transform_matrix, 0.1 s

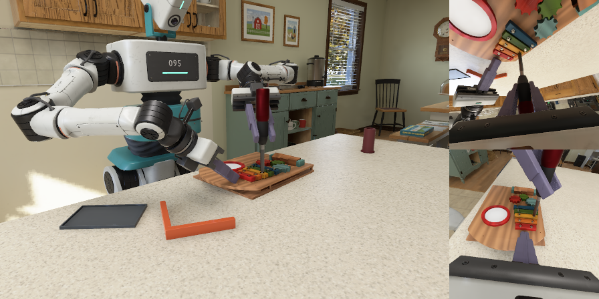R 526 -86 40, 2 77 -64, 100 -2 1, 0. L 565 -14 140, 66 -48 -58, 59 81 0, 29. Base. Camera 1026 -543 283, -73 63 -25, 66 75 -2
right matrix: 0.009 1.000 0.020 0.526 0.637 -0.021 0.771 -0.086 0.771 0.005 -0.637 0.040; gripper: 0.000
left matrix: -0.467 0.587 0.661 0.565 0.342 0.809 -0.478 -0.014 -0.815 0.002 -0.579 0.140; gripper: 0.029
base: 0.000 0.000 0.000

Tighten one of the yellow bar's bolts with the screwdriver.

right matrix: 0.011 1.000 0.018 0.526 0.642 -0.021 0.767 -0.086 0.767 0.003 -0.642 0.037; gripper: 0.004
left matrix: -0.472 0.587 0.658 0.566 0.344 0.810 -0.476 -0.014 -0.812 0.002 -0.584 0.136; gripper: 0.000
